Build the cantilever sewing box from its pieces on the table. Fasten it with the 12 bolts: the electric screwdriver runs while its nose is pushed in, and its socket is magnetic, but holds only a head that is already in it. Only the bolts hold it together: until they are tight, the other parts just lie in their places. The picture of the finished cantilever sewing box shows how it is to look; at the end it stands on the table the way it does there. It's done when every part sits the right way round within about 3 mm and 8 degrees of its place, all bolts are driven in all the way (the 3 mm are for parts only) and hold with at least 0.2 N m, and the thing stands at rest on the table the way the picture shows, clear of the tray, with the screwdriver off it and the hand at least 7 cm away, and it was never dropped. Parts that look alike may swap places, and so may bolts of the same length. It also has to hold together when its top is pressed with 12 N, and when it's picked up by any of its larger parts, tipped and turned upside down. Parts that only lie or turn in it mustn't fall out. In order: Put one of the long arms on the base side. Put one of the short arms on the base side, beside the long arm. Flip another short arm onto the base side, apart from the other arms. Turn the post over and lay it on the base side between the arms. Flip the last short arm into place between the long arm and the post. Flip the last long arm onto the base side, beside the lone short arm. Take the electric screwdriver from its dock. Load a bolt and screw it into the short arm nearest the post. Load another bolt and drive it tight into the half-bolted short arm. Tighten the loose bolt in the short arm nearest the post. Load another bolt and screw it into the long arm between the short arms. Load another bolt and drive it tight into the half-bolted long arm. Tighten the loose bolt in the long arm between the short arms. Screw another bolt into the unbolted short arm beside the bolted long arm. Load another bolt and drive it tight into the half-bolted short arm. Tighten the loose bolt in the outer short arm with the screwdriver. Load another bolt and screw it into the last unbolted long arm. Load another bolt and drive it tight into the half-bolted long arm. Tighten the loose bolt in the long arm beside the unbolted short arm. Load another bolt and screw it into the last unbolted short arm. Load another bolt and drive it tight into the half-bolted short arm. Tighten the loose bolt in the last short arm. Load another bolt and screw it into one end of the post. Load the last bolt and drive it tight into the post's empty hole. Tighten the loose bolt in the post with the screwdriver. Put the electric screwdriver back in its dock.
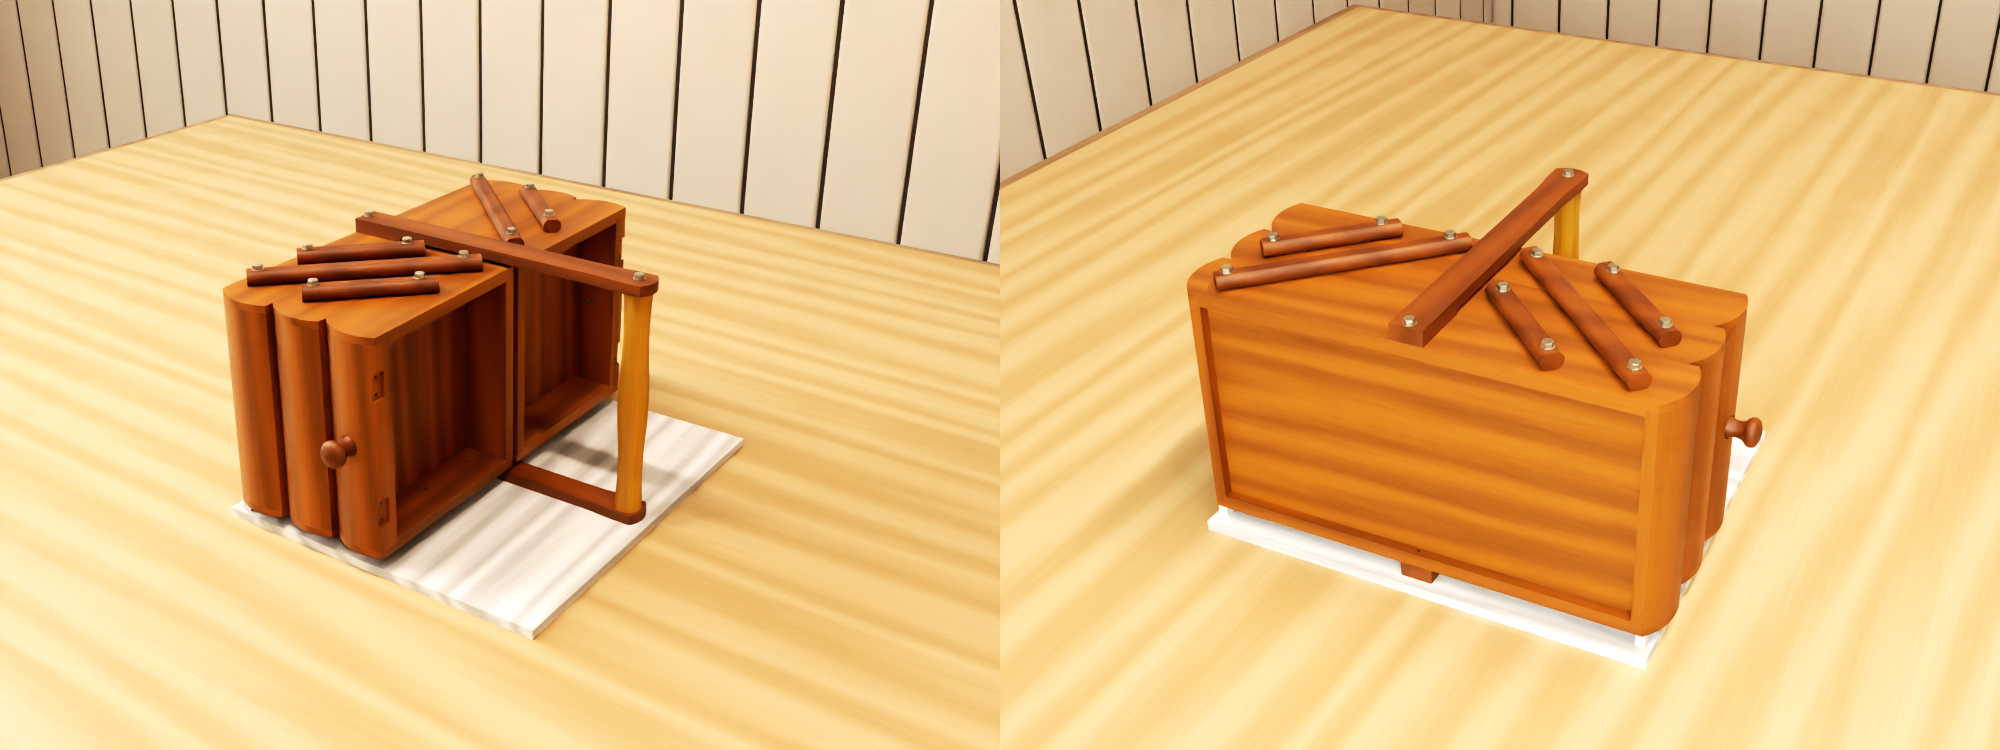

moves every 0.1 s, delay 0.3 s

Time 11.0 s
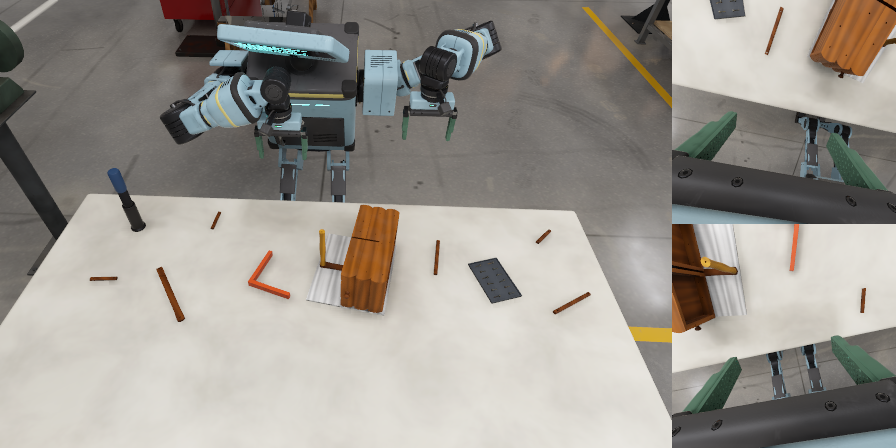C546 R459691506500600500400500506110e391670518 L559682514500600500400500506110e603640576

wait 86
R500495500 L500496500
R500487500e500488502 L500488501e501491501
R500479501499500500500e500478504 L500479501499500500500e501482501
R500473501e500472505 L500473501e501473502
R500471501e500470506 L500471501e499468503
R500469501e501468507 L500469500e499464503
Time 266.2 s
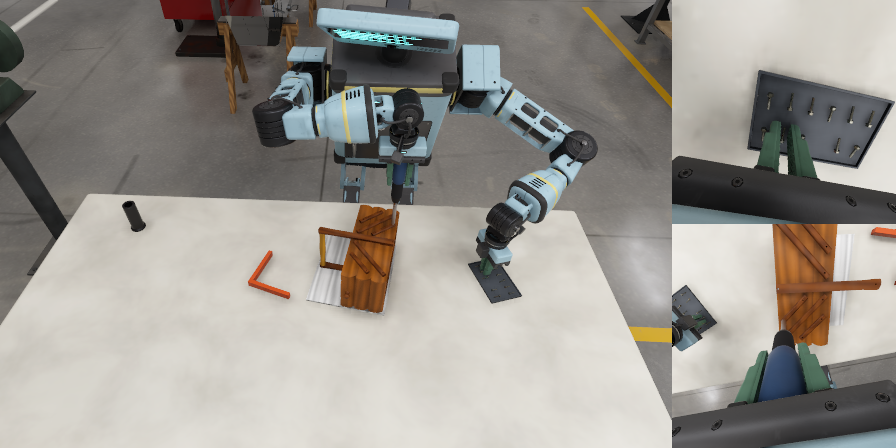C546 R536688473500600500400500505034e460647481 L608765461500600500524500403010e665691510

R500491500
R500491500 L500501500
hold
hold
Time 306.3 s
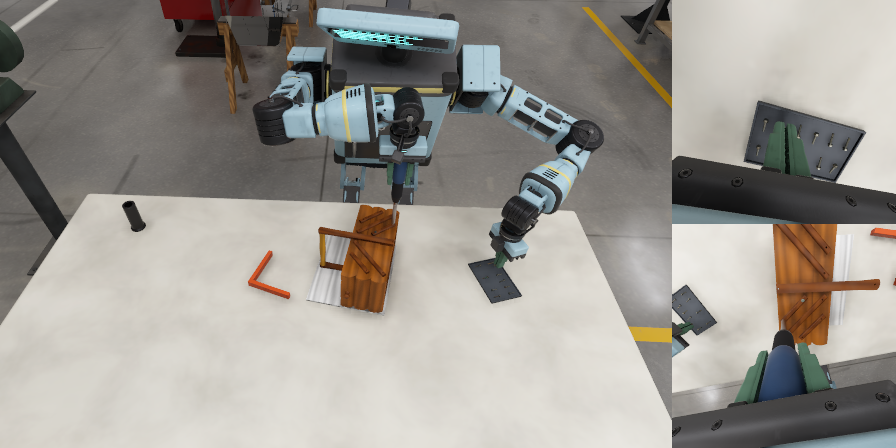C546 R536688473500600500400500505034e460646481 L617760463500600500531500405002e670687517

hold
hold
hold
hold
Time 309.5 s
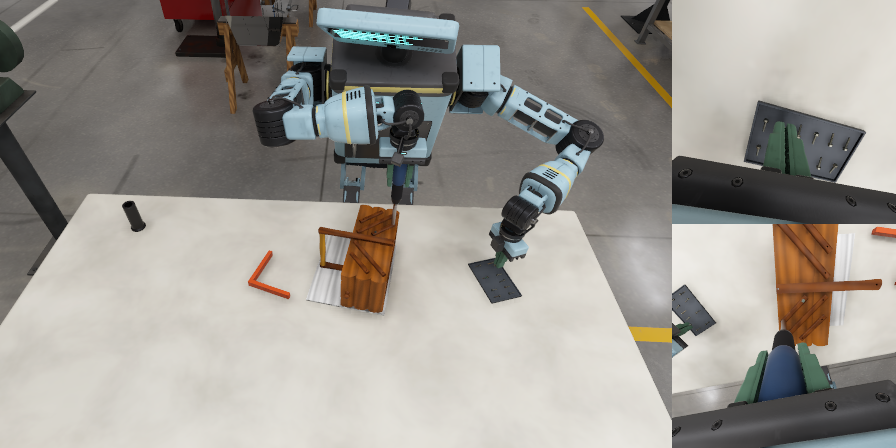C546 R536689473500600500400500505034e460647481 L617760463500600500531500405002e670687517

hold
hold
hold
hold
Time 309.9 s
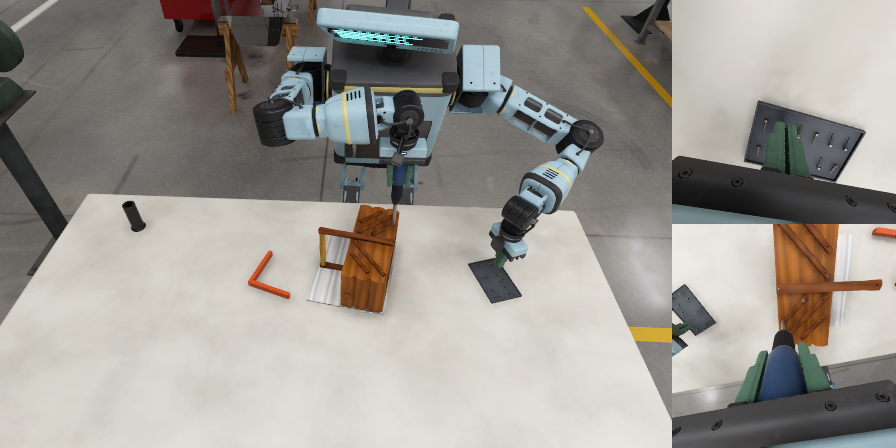C546 R536689473500600500400500504034e460647481 L617760463500600500531500405002e670687517

hold
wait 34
R500502500 L500495500
R500499500 L499487500500501502500
R500496500 L497481500500503506500
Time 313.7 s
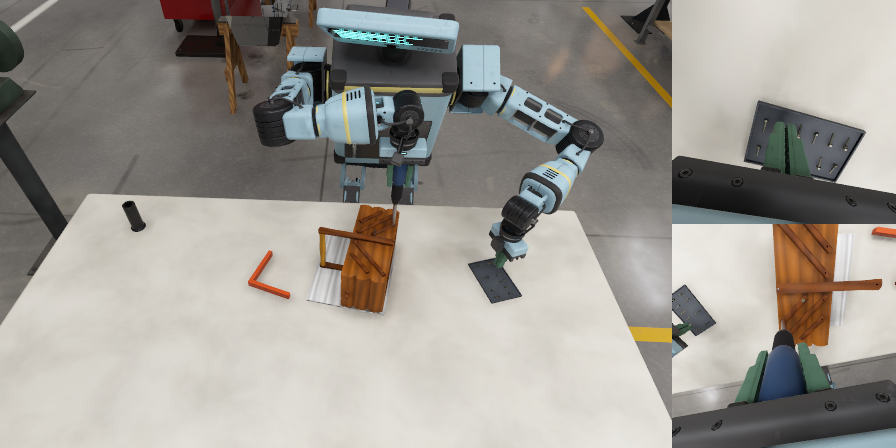C546 R536689473500600500400500505034e460647481 L617760463500600500531500405002e670687517

R500493500 L494480501500506511500
R504489499500500499500 L493481502500508513500
R510487498500500498500 L492482502500508514500
R518494497500500493500 L492484502500508515500
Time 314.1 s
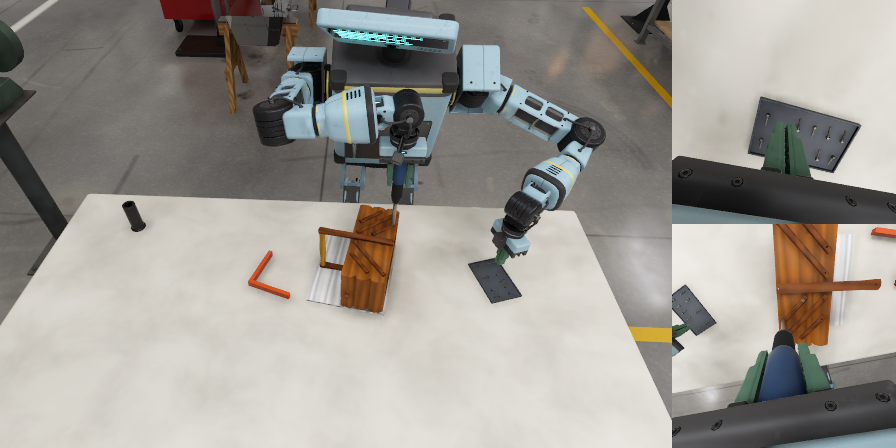C546 R536688473500600500400500505034e460646481 L617756463496600500529501404002e671685518

R526505495499500487500 L493486501499508515500
R527512494499500483500 L492486501498508515500
R526512495499500481500 L492485501498508515500
R524510496499500481500 L492483501497508515500
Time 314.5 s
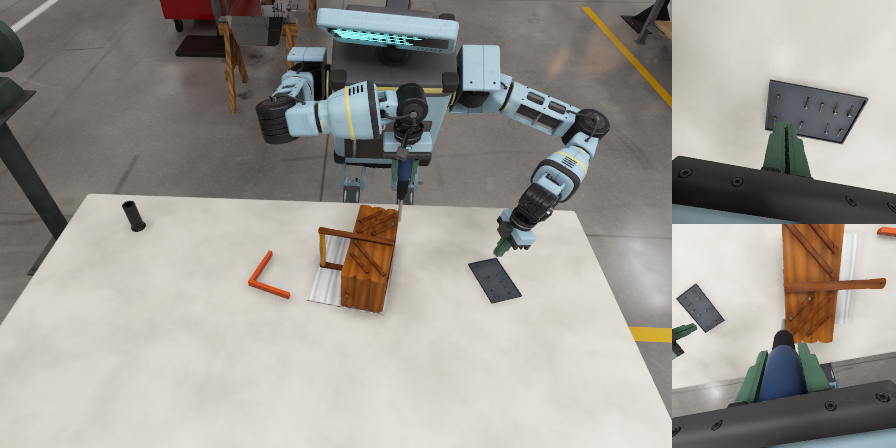C546 R540685472505600500400505505034e462645481 L614748464476597501517506402002e675681523

R522510497499500482500 L491483501497507515500
R522510497499500481500e489525500 L490483502497506514500
R522511497499500481500 L490483502497506512500
R523512497499500481500 L490484502498504509500
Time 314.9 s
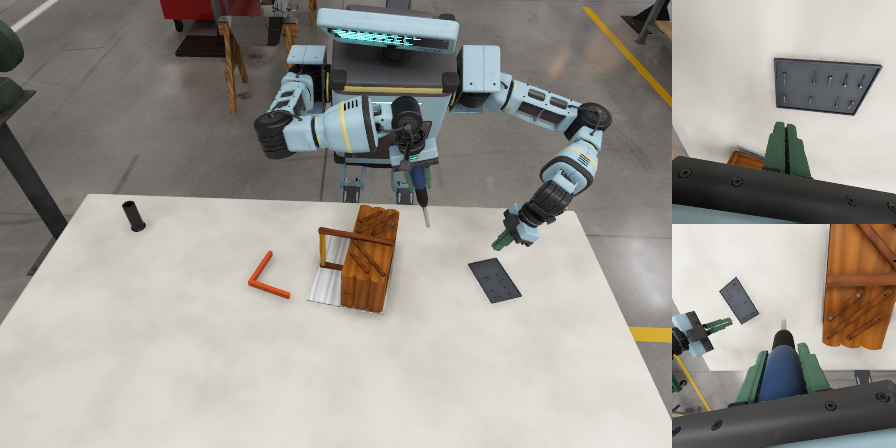C546 R552690470531595498405531505034e460655479 L610741465455589502504504400002e677678527

R524512497499500481500 L490488501
R523512497500500484500 L493493501500501501500
R520512497500500488500
R517512498499500492500
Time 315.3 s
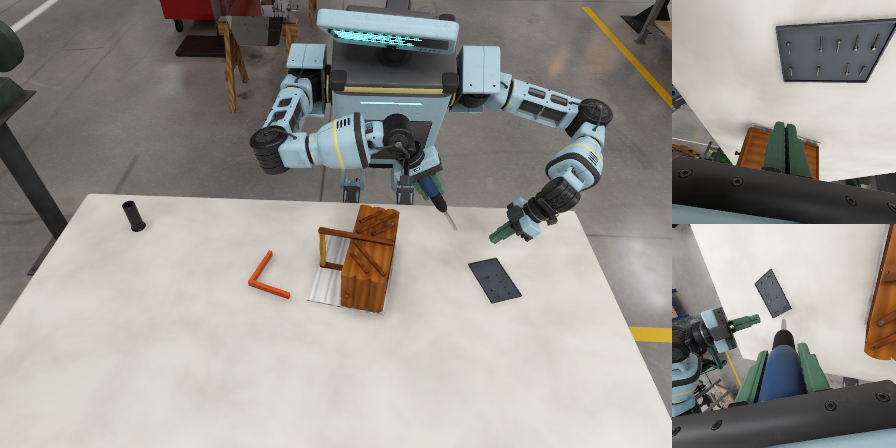C546 R562695469556583497417556504034e456667479 L606733465441580503495500400002e678677529

R513511499
R508507500
hold
hold
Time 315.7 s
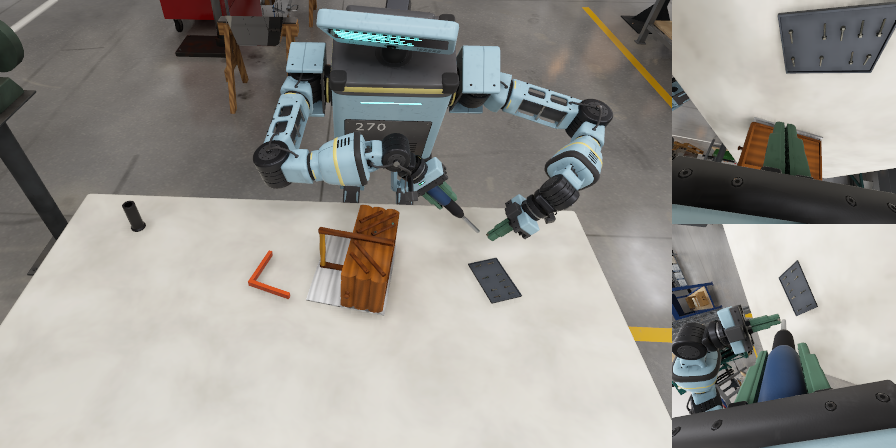C546 R570700467570571496429570504034e457678480 L604732466440580503494500400002e678677529

hold
hold
R500499500
hold
hold
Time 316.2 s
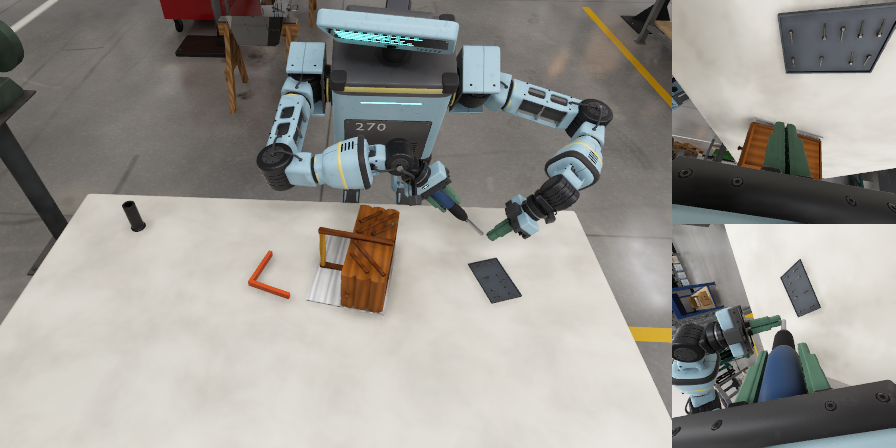C546 R573702467571571496429571503034e459680480 L604732466440580503494500400002e678677529

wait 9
L499500500
L497501500
L495501500
L494501499
L494500499
L495499500
L496498500
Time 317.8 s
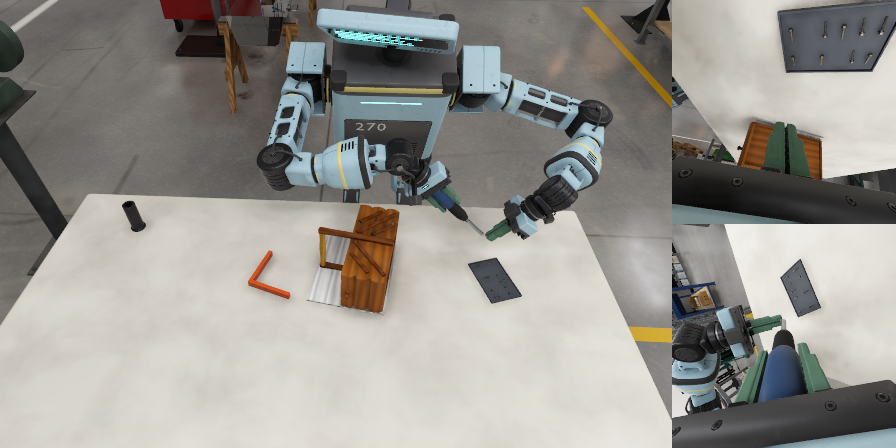C546 R573702467571571496429571503034e459680480 L603732465440580503494500400002e677678528

L497497500
L498497500
L497497500
L496497500
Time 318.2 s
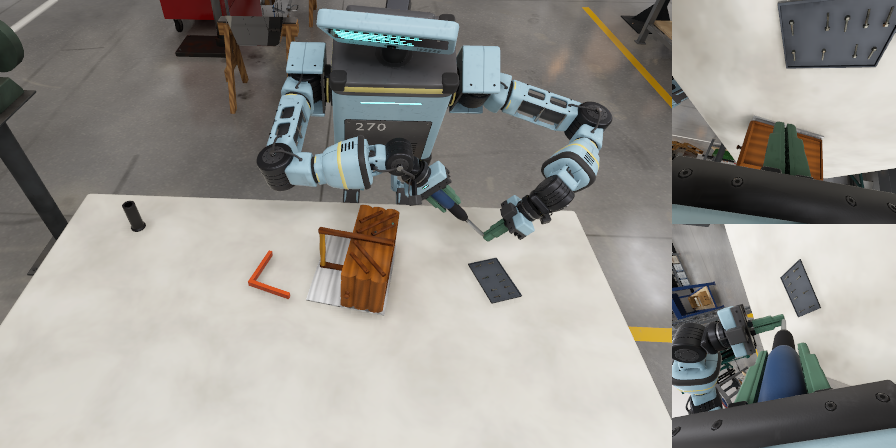C546 R573702467571571496429571503034e459680480 L601732465440580503494500400002e677678527

L495496501
L495495501
L495495500
L495495500
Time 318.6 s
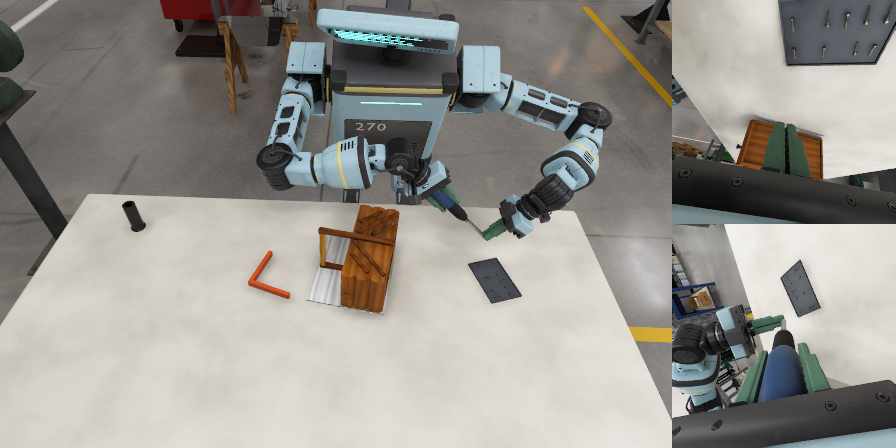C546 R572702467570571496429570504034e459679480 L600731465441580503494500400002e677678527

L496496500
L497498500
L500501500
L503502500
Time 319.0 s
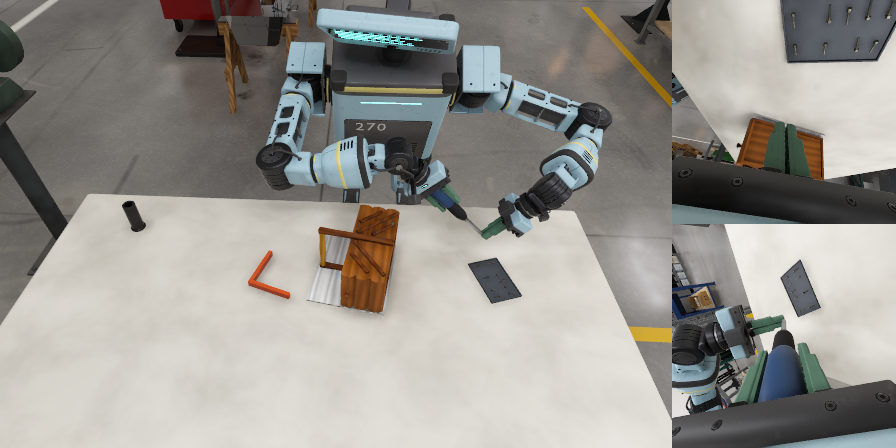C546 R572702467570571496429571503034e459679480 L599730465441581504494500400002e676678526

L502501500
hold
hold
hold
